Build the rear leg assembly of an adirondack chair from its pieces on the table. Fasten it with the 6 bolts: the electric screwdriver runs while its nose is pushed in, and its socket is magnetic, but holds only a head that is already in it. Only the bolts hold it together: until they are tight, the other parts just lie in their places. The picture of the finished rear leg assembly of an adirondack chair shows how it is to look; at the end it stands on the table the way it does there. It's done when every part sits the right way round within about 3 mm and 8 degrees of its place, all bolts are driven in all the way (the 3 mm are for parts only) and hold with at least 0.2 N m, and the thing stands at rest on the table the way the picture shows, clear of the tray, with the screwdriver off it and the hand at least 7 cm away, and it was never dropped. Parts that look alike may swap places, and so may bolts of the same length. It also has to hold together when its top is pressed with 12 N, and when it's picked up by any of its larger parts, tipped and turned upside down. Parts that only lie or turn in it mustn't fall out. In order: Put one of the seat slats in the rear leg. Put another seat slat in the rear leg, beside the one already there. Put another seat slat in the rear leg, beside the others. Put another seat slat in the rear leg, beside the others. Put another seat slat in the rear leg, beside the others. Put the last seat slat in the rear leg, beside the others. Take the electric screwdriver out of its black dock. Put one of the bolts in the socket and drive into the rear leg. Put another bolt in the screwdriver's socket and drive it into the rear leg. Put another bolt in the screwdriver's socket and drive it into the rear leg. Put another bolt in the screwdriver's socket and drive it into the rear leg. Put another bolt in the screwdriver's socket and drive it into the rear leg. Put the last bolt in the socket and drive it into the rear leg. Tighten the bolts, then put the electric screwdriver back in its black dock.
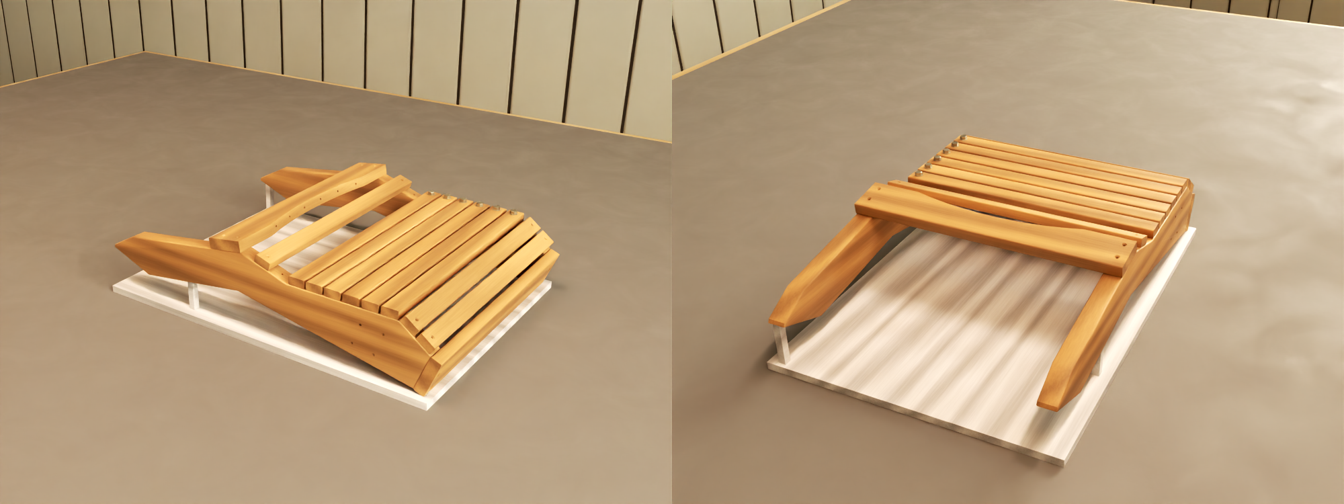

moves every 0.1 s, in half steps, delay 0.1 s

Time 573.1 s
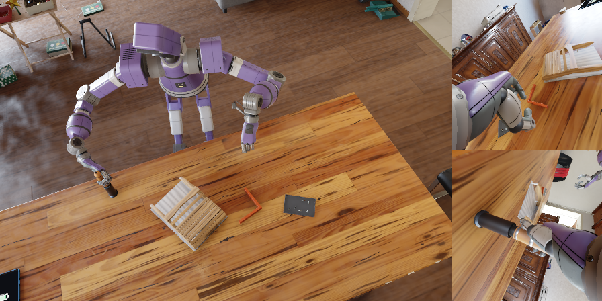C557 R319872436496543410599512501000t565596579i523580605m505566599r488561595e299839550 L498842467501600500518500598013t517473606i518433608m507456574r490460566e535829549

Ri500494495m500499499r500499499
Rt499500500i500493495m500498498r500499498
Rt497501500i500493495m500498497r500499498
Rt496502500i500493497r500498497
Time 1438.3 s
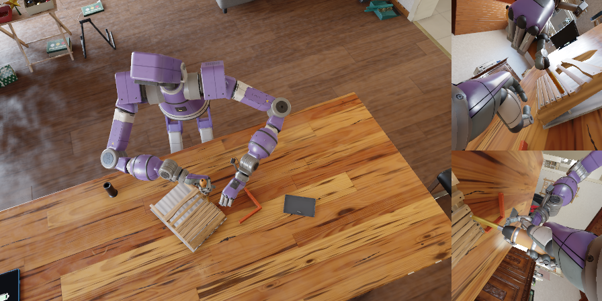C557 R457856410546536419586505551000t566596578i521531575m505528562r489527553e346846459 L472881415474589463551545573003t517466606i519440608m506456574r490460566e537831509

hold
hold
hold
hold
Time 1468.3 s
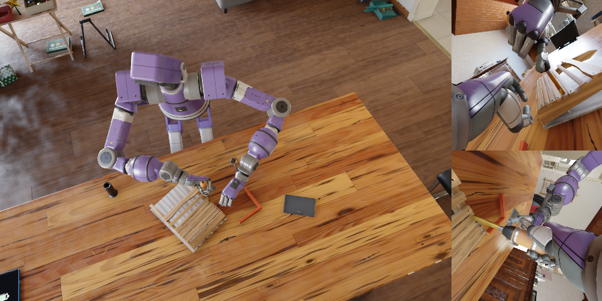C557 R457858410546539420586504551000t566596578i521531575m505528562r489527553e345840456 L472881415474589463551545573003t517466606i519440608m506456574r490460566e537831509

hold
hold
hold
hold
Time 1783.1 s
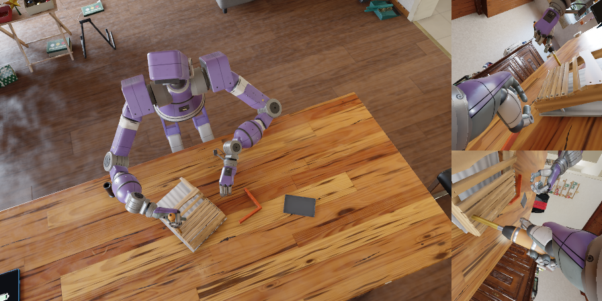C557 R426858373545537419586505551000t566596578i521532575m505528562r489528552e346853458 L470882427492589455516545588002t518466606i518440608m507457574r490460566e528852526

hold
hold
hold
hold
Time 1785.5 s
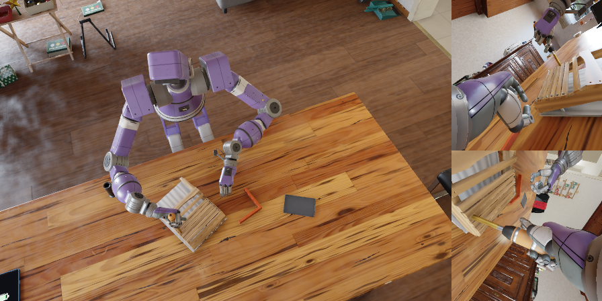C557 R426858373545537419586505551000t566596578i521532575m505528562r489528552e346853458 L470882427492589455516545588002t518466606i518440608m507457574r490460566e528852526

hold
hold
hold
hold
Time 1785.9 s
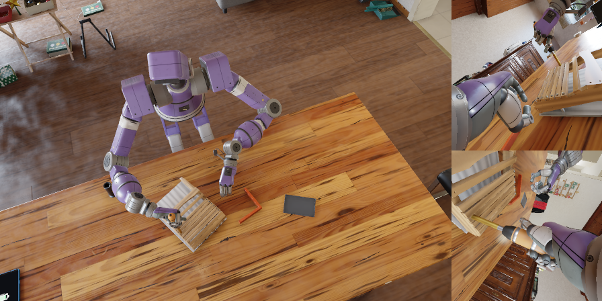C557 R426858373545537419586505551000t566596578i521532575m505528562r489528552e346853458 L470882427492589455516545588002t518466606i518440608m507457574r490460566e528852526

hold
hold
hold
hold
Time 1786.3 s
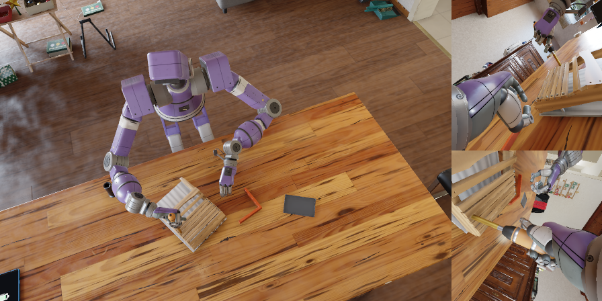C557 R426858373545537419586505551000t566596578i521532575m505528562r489528552e346853458 L470882427492589455516545588002t518466606i518440608m507457574r490460566e528852526

hold
hold
hold
hold
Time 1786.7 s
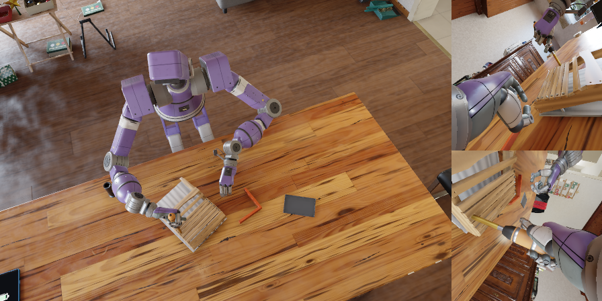C557 R426858373545537419586505551000t566596578i521532575m505528562r489528552e346853458 L470882427492589455516545588002t518466606i518440608m507457574r490460566e528852526

hold
hold
hold
R500500500501500501500
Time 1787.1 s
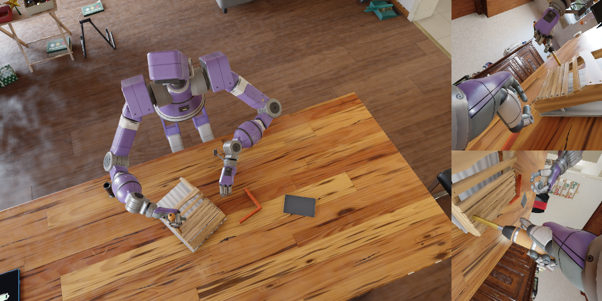C557 R426858373545537419586505551000t566596578i521532575m505528562r489528552e346853458 L470882427492589455516545588002t518466606i518440608m507457574r490460566e528852526

hold
hold
hold
hold
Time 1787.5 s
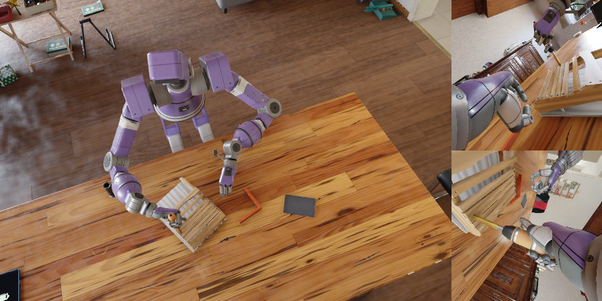C557 R426858373545537419586505551000t566596578i521532575m505528562r489528552e346853458 L470882427492589455516545588002t518466606i518440608m507457574r490460566e528852526

hold
hold
R499500501
hold
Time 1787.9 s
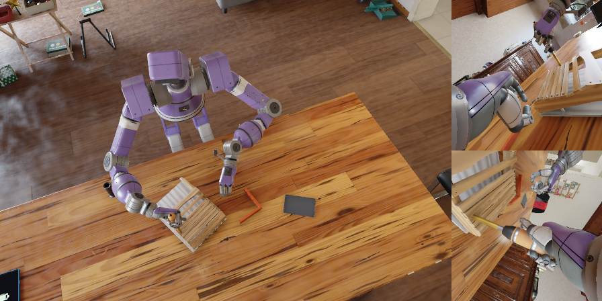C557 R426858373545537419586505551000t566596578i521532575m505528562r489528552e346853458 L470882427492589455516545588002t518466606i518440608m507457574r490460566e528852526

hold
R500500503
hold
R499500501
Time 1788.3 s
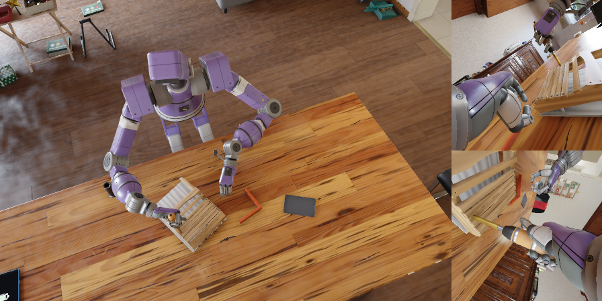C557 R426858373545537419586505551000t566596578i521532575m505528562r489528552e346853458 L470882427492589455516545588002t518466606i518440608m507457574r490460566e528852526

hold
hold
hold
hold
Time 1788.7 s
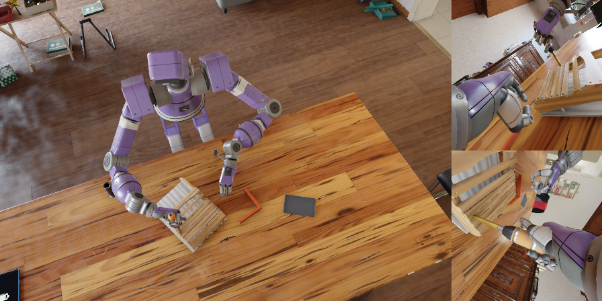C557 R425858373545537419586505551000t566596578i521532575m505528562r489528552e345853458 L470882427492589455516545588002t518466606i518440608m507457574r490460566e528852526

hold
hold
hold
hold
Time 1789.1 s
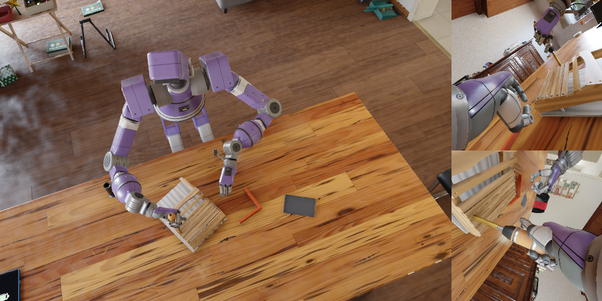C557 R425858373545537419586505551000t566596578i521532575m505528562r489528552e345853458 L470882427492589455516545588002t518466606i518440608m507457574r490460566e528852526

hold
hold
hold
hold
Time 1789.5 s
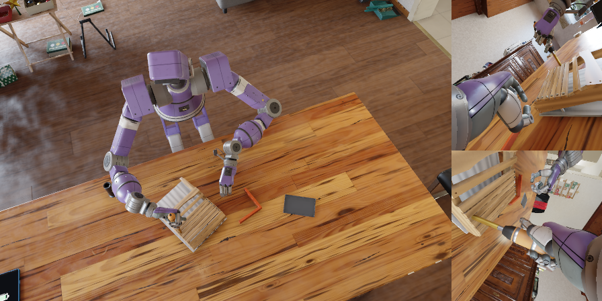C557 R425858373545537419586505551000t566596578i521532575m505528562r489528552e345853458 L470882427492589455516545588002t518466606i518440608m507457574r490460566e528852526

hold
hold
hold
hold
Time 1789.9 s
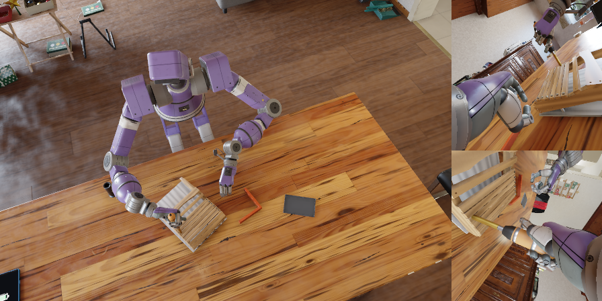C557 R425858373545537419586505551000t566596578i521532575m505528562r489528552e345853458 L470882427492589455516545588002t518466606i518440608m507457574r490460566e528852526

hold
hold
hold
hold
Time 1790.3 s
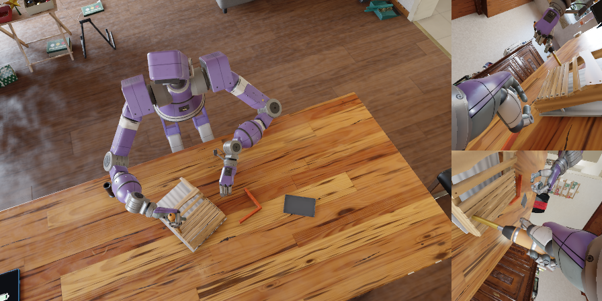C557 R425858373545537419586505551000t566596578i521532575m505528562r489528552e345853458 L470882427492589455516545588002t518466606i518440608m507457574r490460566e528852526

hold
hold
hold
hold
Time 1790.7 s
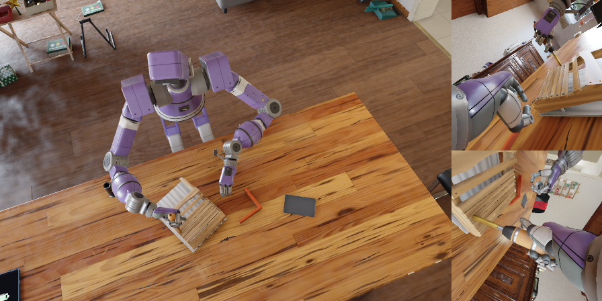C557 R425858373545537419586505551000t566596578i521532575m505528562r489528552e345853458 L470882427492589455516545588002t518466606i518440608m507457574r490460566e528852526

hold
hold
hold
hold
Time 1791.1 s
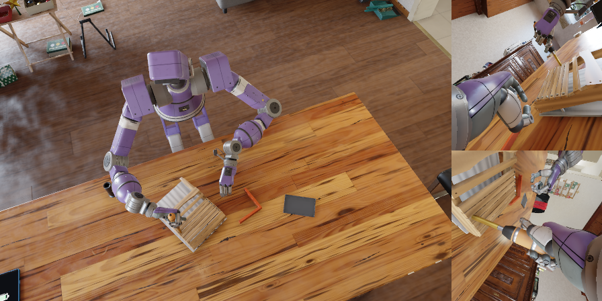C557 R425858373545537419586505551000t566596578i521532575m505528562r489528552e345853458 L470882427492589455516545588002t518466606i518440608m507457574r490460566e528852526

hold
hold
hold
hold
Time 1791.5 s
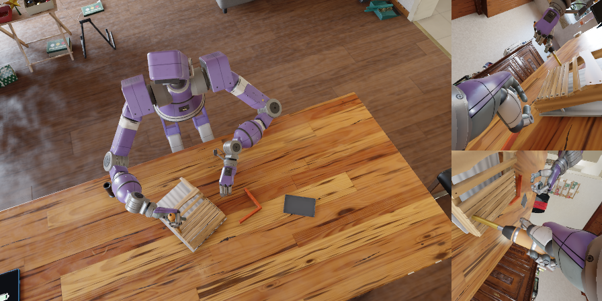C557 R425858373545537419586505551000t566596578i521532575m505528562r489528552e345853458 L470882427492589455516545588002t518466606i518440608m507457574r490460566e528852526

hold
hold
hold
hold
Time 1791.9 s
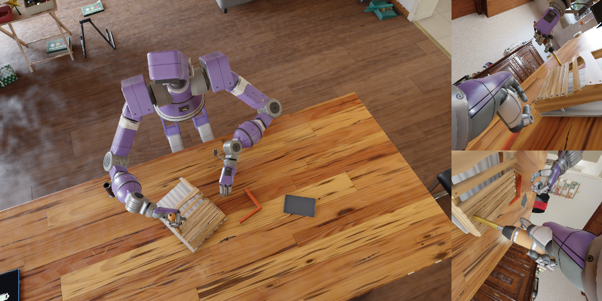C557 R425858373545537419586505551000t566596578i521532575m505528562r489528552e345853458 L470882427492589455516545588002t518466606i518440608m507457574r490460566e528852526

hold
hold
hold
hold
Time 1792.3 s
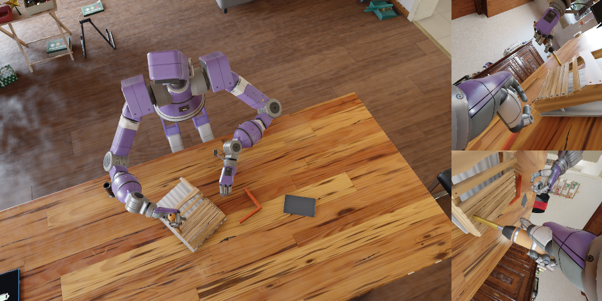C557 R425858373545537419586505551000t566596578i521532575m505528562r489528552e345853458 L470882427492589455516545588002t518466606i518440608m507457574r490460566e528852526

hold
hold
hold
hold
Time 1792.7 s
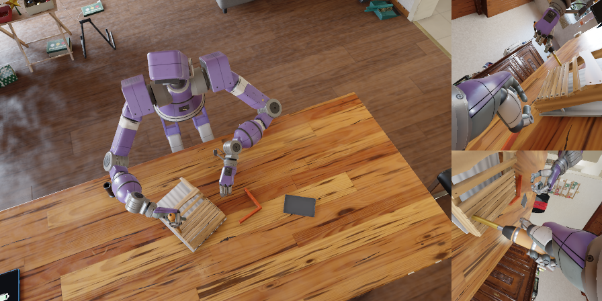C557 R425858373545537419586505551000t566596578i521532575m505528562r489528552e345853458 L470882427492589455516545588002t518466606i518440608m507457574r490460566e528852526

hold
hold
hold
hold
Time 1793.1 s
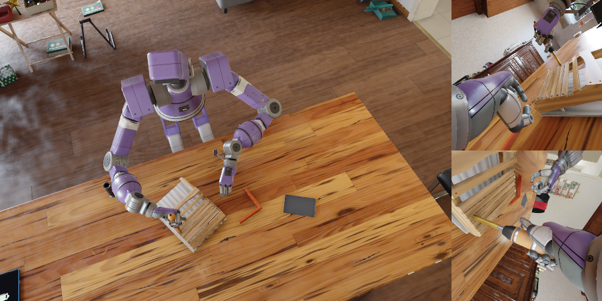C557 R425858373545537419586505551000t566596578i521532575m505528562r489528552e345853458 L470882427492589455516545588002t518466606i518440608m507457574r490460566e528852526

hold
hold
hold
hold
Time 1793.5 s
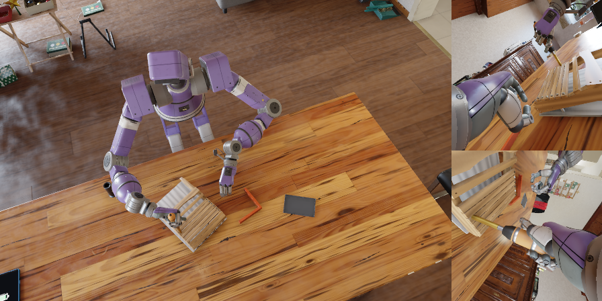C557 R425858373545537419586505551000t566596578i521532575m505528562r489528552e345853458 L470882427492589455516545588002t518466606i518440608m507457574r490460566e528852526

hold
hold
hold
hold
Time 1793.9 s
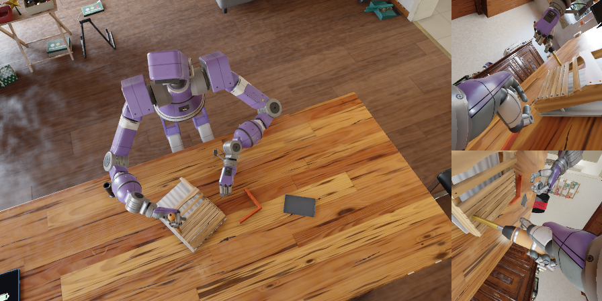C557 R425858373545537419586505551000t566596578i521532575m505528562r489528552e345853458 L470882427492589455516545588002t518466606i518440608m507457574r490460566e528852526

hold
hold
hold
hold
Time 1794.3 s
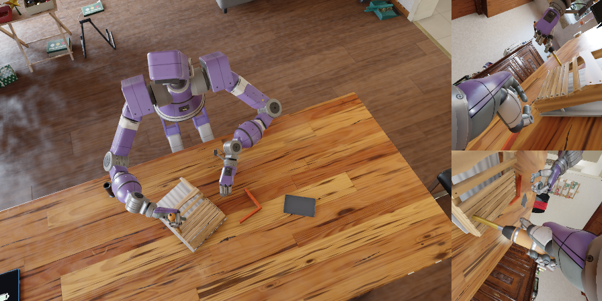C557 R425858373545537419586505551000t566596578i521532575m505528562r489528552e345853458 L470882427492589455516545588002t518466606i518440608m507457574r490460566e528852526

hold
hold
hold
hold
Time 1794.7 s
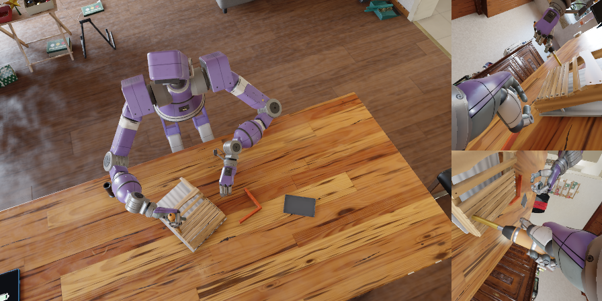C557 R425858373545537419586505551000t566596578i521532575m505528562r489528552e345853458 L470882427492589455516545588002t518466606i518440608m507457574r490460566e528852526

hold
hold
hold
hold
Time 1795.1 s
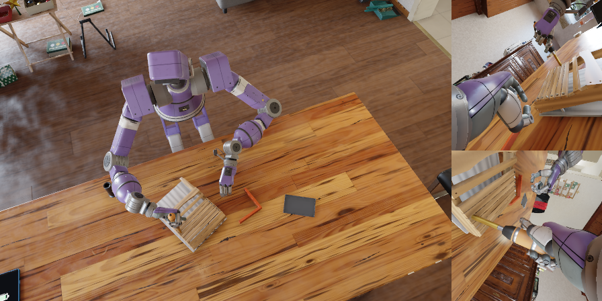C557 R425858373545537419586505551000t566596578i521532575m505528562r489528552e345853458 L470882427492589455516545588002t518466606i518440608m507457574r490460566e528852526

hold
hold
hold
hold
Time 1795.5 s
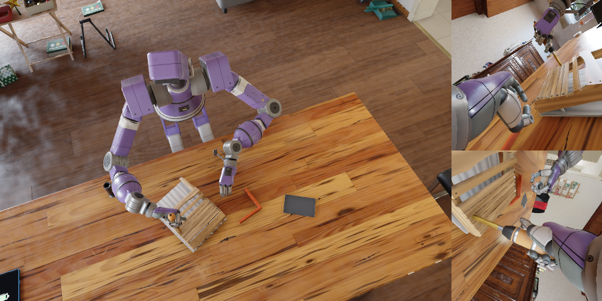C557 R425858373545537419586505551000t566596578i521532575m505528562r489528552e345853458 L470882427492589455516545588002t518466606i518440608m507457574r490460566e528852526

hold
hold
hold
hold
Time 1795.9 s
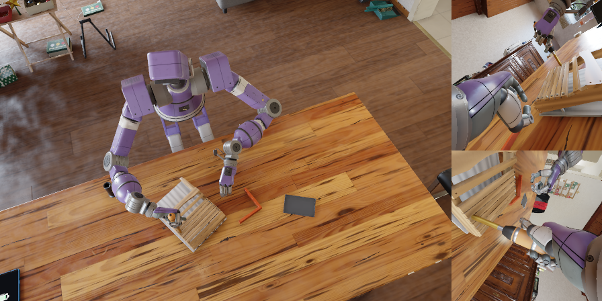C557 R425858373545537419586505551000t566596578i521532575m505528562r489528552e345853458 L470882427492589455516545588002t518466606i518440608m507457574r490460566e528852526

hold
hold
hold
hold
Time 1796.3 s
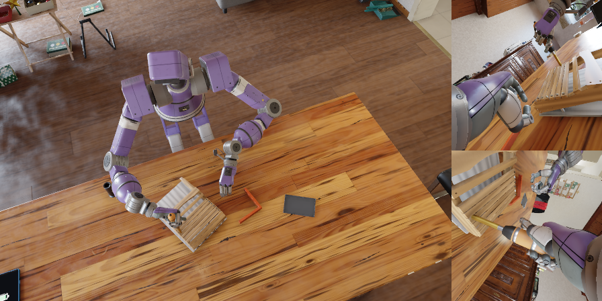C557 R425858373545537419586505551000t566596578i521532575m505528562r489528552e345853458 L470882427492589455516545588002t518466606i518440608m507457574r490460566e528852526

hold
hold
hold
hold
